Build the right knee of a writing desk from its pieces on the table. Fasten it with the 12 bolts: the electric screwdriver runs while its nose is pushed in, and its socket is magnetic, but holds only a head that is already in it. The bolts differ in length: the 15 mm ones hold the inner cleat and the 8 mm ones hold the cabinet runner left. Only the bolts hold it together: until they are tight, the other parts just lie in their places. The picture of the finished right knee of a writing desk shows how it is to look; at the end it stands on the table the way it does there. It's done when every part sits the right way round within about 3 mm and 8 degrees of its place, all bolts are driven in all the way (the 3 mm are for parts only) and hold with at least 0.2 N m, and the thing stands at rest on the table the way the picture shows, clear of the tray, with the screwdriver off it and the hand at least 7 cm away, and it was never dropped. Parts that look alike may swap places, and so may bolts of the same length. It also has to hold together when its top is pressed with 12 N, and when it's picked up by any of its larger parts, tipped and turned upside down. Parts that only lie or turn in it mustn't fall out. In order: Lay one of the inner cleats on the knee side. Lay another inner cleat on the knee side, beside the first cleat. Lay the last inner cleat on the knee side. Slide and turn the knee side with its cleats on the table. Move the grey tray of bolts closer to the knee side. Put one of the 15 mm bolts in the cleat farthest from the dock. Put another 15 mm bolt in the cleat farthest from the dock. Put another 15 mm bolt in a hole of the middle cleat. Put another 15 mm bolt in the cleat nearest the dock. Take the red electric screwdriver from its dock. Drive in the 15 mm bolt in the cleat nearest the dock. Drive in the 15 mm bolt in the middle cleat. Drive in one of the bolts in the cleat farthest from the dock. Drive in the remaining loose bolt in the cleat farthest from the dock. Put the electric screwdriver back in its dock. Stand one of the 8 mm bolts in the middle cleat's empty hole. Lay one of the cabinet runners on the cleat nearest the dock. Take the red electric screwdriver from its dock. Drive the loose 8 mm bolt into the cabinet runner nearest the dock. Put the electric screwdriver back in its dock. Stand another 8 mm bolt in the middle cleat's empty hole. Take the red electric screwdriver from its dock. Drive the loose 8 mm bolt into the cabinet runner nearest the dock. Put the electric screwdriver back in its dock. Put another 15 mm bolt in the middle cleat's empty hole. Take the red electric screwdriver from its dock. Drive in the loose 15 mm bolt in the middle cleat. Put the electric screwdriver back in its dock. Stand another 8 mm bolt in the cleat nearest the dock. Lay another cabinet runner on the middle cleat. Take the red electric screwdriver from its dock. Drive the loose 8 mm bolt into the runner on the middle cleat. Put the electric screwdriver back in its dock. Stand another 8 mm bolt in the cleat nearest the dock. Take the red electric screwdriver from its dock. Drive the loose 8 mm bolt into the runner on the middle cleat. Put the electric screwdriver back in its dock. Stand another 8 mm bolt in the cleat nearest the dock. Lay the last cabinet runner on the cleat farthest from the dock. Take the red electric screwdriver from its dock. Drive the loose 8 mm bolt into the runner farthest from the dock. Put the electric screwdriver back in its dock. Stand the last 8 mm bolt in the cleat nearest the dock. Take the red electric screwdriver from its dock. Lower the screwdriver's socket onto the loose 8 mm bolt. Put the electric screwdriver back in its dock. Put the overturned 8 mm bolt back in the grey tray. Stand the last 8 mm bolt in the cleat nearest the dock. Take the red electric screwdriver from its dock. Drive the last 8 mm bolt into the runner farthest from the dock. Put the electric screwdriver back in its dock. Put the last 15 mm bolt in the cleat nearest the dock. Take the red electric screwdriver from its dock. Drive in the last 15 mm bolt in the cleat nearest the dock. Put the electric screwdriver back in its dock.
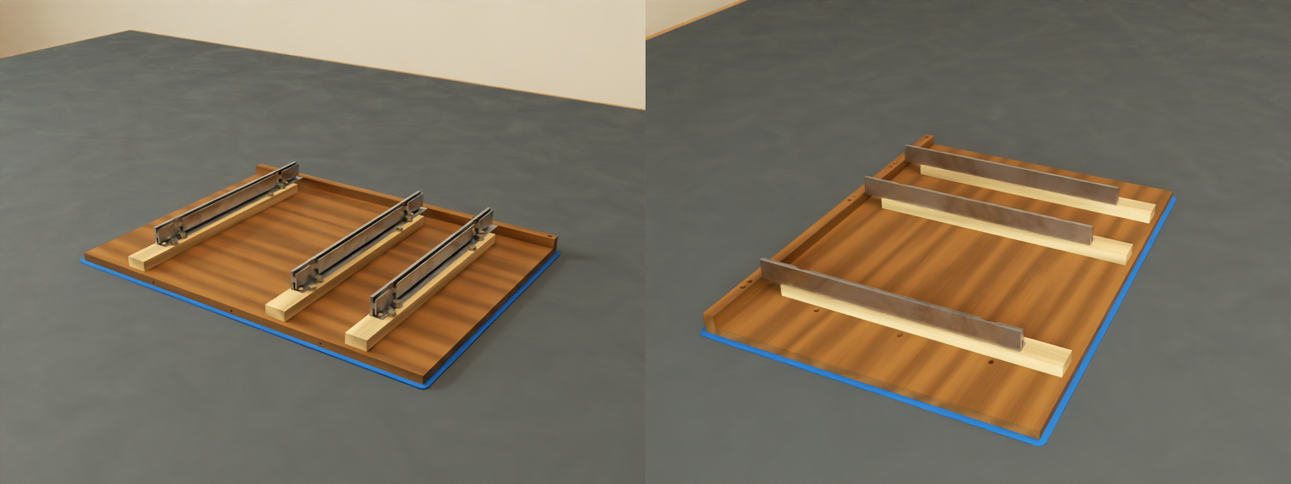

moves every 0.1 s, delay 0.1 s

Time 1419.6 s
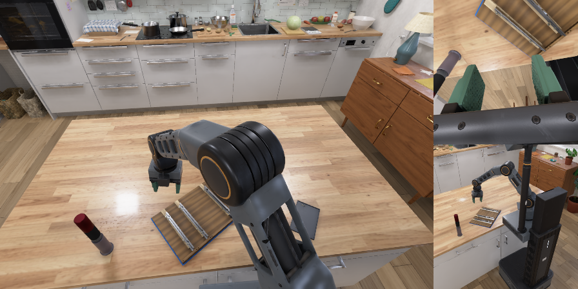C543 R456648356489599496599511495062e508556302

R457485482493519500500
R457486480493518500500
R457489479493516499500
R457492479494515499500
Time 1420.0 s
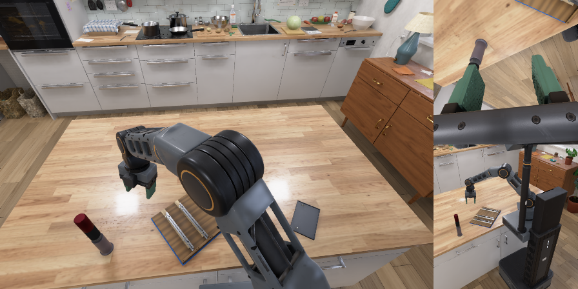C543 R437641348487599489594509466062e500560300

R455496478494514499500
R455500478494513499500
R455504478495511499500
R456507479496509500500
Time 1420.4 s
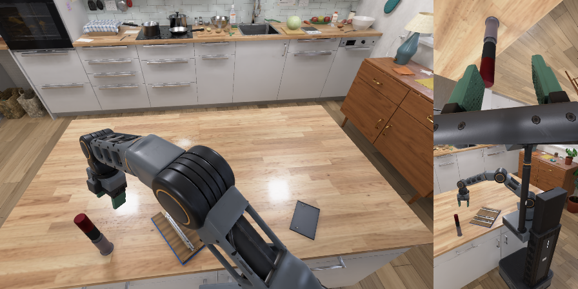C543 R418639339487598483584502446062e490568299

R458507480497507501500
R463506483498505501500
R474504488499502502500
R486502494
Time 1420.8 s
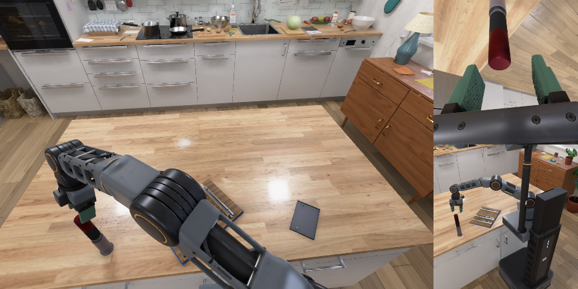C543 R400642330485597480578499437062e479581298

R495500498
hold
hold
hold
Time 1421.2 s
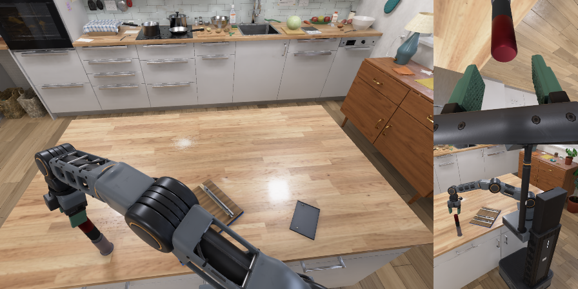C543 R396643328484597480578500437062e477584298

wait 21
R500503500500500500492
R500510501
R500520501
R501529500
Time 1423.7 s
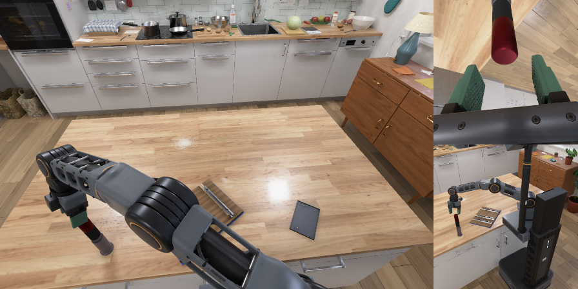C543 R396645328484597480578500437062e477584298

R501531500
R501526499
R501520499
R501513499
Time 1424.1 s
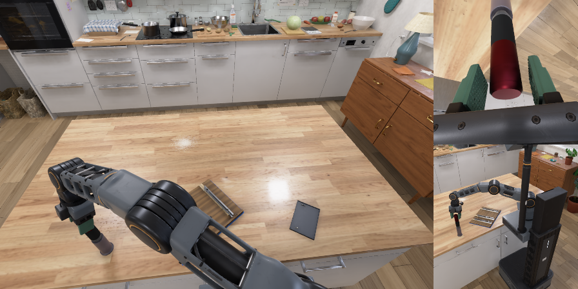C543 R396657328484597480578500437054e476588298

R500508499
hold
hold
R500499501501500500460
